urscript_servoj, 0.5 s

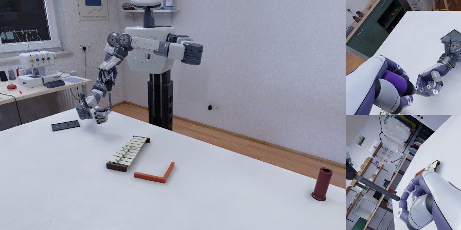R joints 14 19 -25 80 125 -54 -5, 499 -7 144, -34 92 17, 94 35 0, 0, tips 18 40 106, 19 52 108, 7 45 63, -10 43 56, -22 41 51. L joints 89 30 -82 113 67 -71 46, 500 -14 292, -2 0 -100, -77 64 1, 27, tips 14 -23 124, 23 -65 126, 5 -65 125, -10 -44 56, -22 -42 51. Torso joints 709. Base. Camera 1510 714 617, -87 -33 -38, -36 93 1
servoj([0.2436, 0.3233, -0.4442, 1.4022, 2.1870, -0.9368, -0.0875]) # right
rq_move(255) # right
set_thumb([0.018, 0.040, 0.106]) # right
set_index([0.019, 0.052, 0.108]) # right
set_middle([0.007, 0.045, 0.063]) # right
set_ring([-0.010, 0.043, 0.056]) # right
set_little([-0.022, 0.041, 0.051]) # right
servoj([1.5527, 0.5212, -1.4303, 1.9710, 1.1696, -1.2311, 0.8064]) # left
rq_move(183) # left
set_thumb([0.014, -0.023, 0.124]) # left
set_index([0.023, -0.065, 0.126]) # left
set_middle([0.005, -0.065, 0.125]) # left
set_ring([-0.010, -0.044, 0.056]) # left
set_little([-0.022, -0.042, 0.051]) # left
set_torso([0.709])
set_base([0.000, 0.000, 0.0000])

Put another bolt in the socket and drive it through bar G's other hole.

servoj([0.2444, 0.3361, -0.4469, 1.4354, 2.1823, -0.9190, -0.0597]) # right
set_thumb([0.020, 0.058, 0.093]) # right
set_index([0.023, 0.036, 0.095]) # right
set_middle([0.006, 0.045, 0.063]) # right
set_ring([-0.010, 0.043, 0.057]) # right
servoj([1.6048, 0.4712, -1.4580, 1.9938, 1.0934, -1.3682, 1.0931]) # left
rq_move(222) # left
set_thumb([0.017, -0.058, 0.111]) # left
set_index([0.021, -0.049, 0.120]) # left
set_middle([0.005, -0.050, 0.119]) # left
set_little([-0.021, -0.042, 0.051]) # left
set_torso([0.700])
